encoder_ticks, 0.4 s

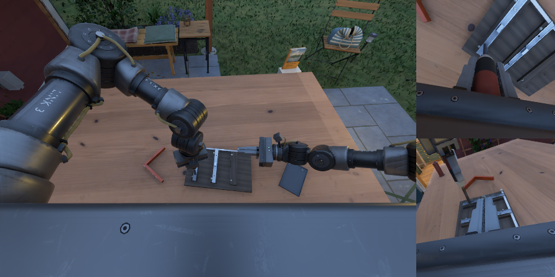R joints 51 54 -107 105 11 24 -135, 401 -135 160, 16 96 -21, 99 -16 0, 2. L joints 89 1 -120 119 -64 -16 45, 347 60 145, 1 1 -100, 34 -94 0, 31. Torso joints 835. Base. Head 0 60. Camera 116 0 754, 50 0 -87, 0 -100 0
2623,2663,829,3243,2172,2321,510,2,3058,2057,678,3401,1321,1870,2558,31,835,0,0,2048,2047,2731

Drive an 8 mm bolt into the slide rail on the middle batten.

2624,2663,829,3242,2171,2322,510,0,3053,2059,675,3397,1325,1866,2552,10,835,0,0,2048,2048,2730
